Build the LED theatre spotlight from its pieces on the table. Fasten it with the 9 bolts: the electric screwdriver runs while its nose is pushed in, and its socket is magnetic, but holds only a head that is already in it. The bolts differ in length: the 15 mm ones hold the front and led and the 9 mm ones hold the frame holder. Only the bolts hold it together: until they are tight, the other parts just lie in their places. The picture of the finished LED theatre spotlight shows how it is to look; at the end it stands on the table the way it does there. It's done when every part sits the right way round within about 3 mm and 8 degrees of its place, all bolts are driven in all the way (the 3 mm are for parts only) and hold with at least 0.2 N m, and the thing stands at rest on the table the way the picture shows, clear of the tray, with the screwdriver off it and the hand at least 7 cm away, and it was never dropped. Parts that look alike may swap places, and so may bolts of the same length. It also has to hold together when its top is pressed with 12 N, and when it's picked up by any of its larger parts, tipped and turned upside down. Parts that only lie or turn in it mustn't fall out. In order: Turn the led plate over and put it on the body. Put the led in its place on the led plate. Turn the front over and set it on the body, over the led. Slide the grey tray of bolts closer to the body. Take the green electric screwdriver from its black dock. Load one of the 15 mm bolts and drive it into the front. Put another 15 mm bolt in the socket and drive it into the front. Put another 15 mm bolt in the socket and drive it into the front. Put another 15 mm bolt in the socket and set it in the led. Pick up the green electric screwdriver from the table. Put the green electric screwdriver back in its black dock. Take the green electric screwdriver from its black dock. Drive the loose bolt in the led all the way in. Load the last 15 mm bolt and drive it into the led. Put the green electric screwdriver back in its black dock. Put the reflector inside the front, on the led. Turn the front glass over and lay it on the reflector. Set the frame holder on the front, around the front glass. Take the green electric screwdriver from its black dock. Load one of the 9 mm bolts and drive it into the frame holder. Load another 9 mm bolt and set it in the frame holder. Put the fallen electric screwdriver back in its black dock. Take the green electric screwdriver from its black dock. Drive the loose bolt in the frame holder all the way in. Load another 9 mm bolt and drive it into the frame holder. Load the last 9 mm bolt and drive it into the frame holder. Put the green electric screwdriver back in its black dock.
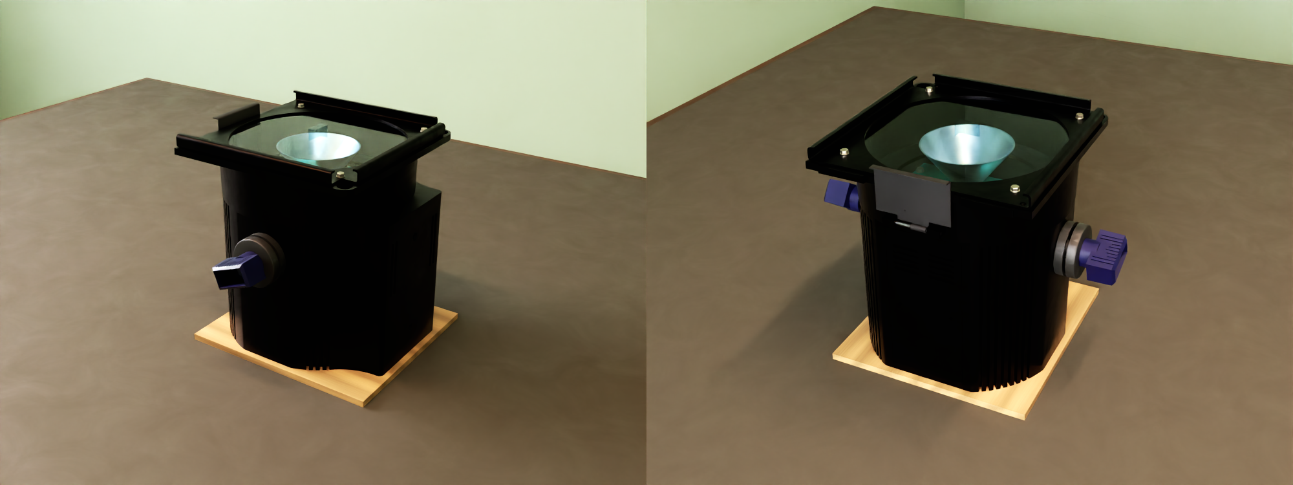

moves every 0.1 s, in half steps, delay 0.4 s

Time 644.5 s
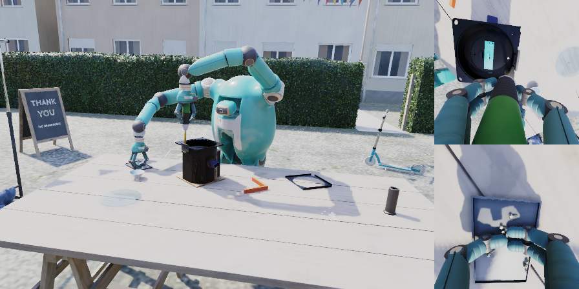C515 R392644661500600491437493423000t500493626i512508629m488508628e410556733 L461566620499600500428499430026t500521644i512477646m488478646e534488621

Rt500502500
Ri500498500
Rm500499500
R500502500
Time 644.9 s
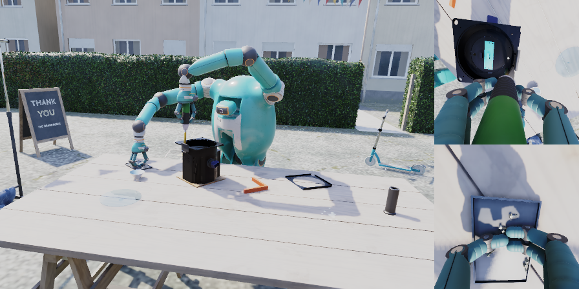C515 R392644661500600491437492423000t500494627i512507629m488506628e410556733 L461566620499600500428499430026t500521644i512477646m488478646e534488621

Rt500502499i500497499
Rm500499500
hold
hold
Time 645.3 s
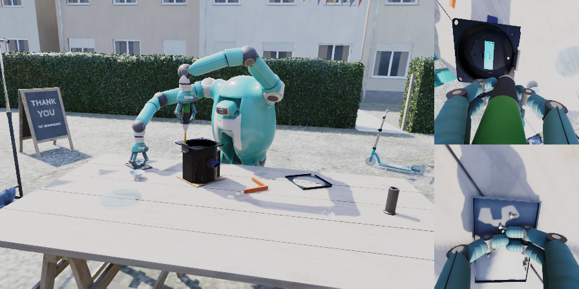C515 R392644661500600491437492423000t500494627i512507629m488506628e410556733 L461566620499600500428499430026t500521644i512477646m488478646e534488621

Rt500503499
hold
hold
Rm500499500
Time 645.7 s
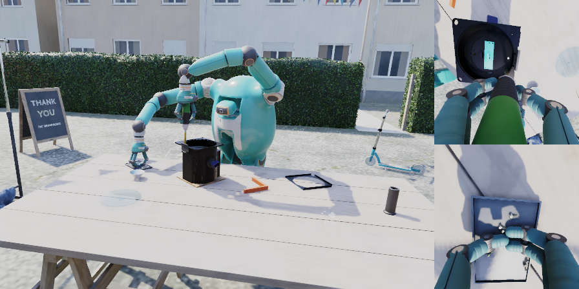C515 R392644661500600491437492423000t500494627i512507629m488505628e410556733 L461566620499600500428499430026t500521644i512477646m488478646e534488621

Rm500498500
hold
hold
hold
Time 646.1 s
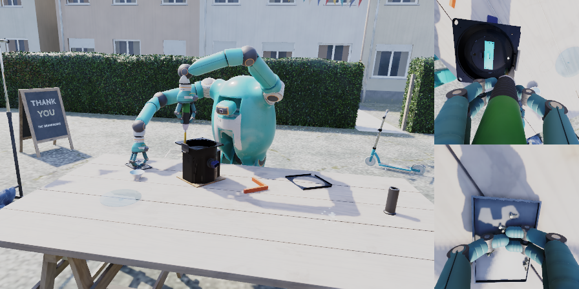C515 R392644661500600491437492423000t500495627i512507629m488505629e410556733 L461566620499600500428499430026t500521644i512477646m488478646e534488621

Ri500496499
hold
hold
hold
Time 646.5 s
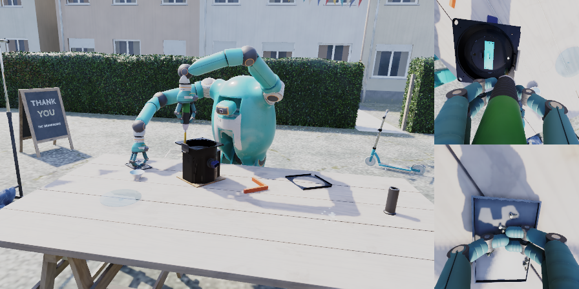C515 R392644661500600491437492423000t500495628i512507629m488504629e410556733 L461566620499600500428499430026t500521644i512477646m488478646e534488621

hold
hold
hold
hold
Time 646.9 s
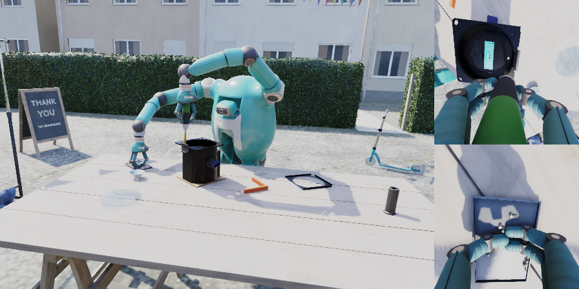C515 R392644661500600491437492423000t500494628i512506630m488504629e410556733 L461566620499600500428499430026t500521644i512477646m488478646e534488621

hold
hold
hold
hold
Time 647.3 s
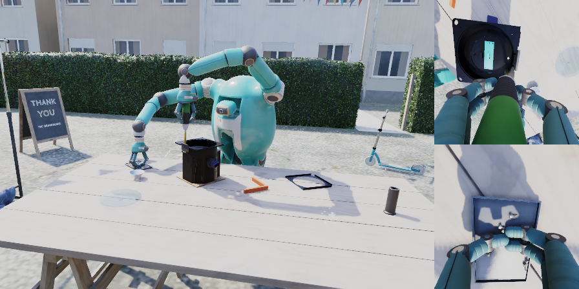C515 R392644661500600491437492423000t500494628i512506630m488504629e410556733 L461566620499600500428499430026t500521644i512477646m488478646e534488621

hold
hold
hold
hold
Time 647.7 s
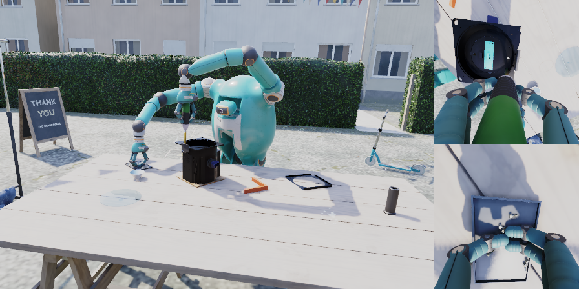C515 R392644661500600491437492423000t500494628i512506630m488504629e410556733 L461566620499600500428499430026t500521644i512477646m488478646e534488621

hold
hold
hold
hold
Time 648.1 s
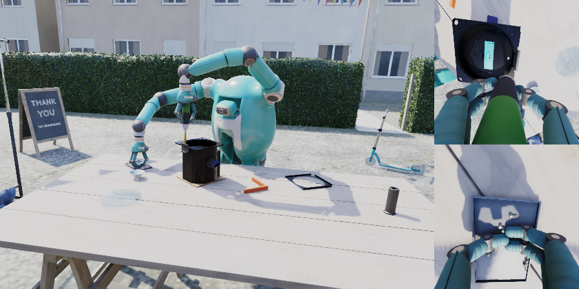C515 R392644661500600491437492423000t500494628i512506630m488504629e410556733 L461566620499600500428499430026t500521644i512477646m488478646e534488621

hold
hold
Rt500504498
hold
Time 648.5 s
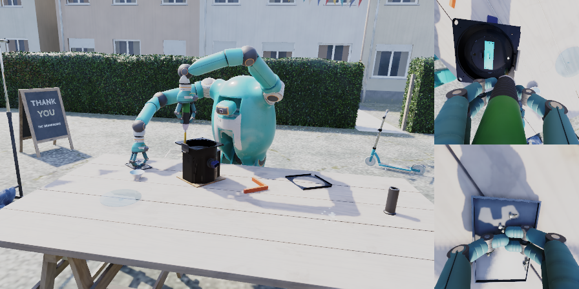C515 R392644661500600491437492423000t500494628i512506630m488504629e410556733 L461566620499600500428499430026t500521644i512477646m488478646e534488621

hold
hold
hold
hold
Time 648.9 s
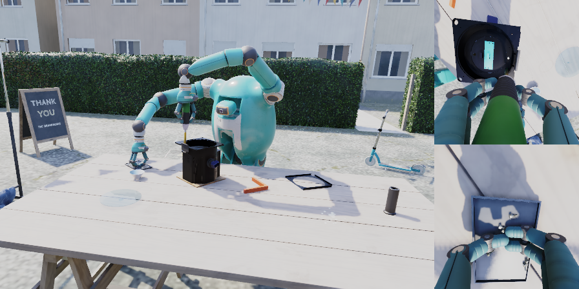C515 R392644661500600491437492423000t500494628i512506630m488504629e410556733 L461566620499600500428499430026t500521644i512477646m488478646e534488621

hold
hold
hold
hold
